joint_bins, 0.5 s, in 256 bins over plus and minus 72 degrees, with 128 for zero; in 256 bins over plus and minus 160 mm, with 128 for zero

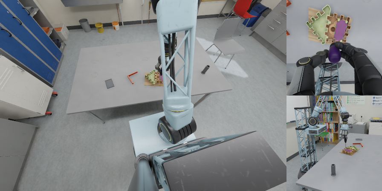R joints -12 26 -34 122 23 37 62, 573 -157 201, 1 -1 -100, -17 -99 1, 27, tips 0 -26 175, 30 9 177, 0 24 177, -30 95 176. Torso joints 503. Base. Camera 3 186 876, 47 -13 -88, -26 -96 0

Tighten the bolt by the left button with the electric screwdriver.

133 127 134 128 123 127 132 20 128 128 128 128 128 128 128 128 128 128 128 128 128 128 128 128
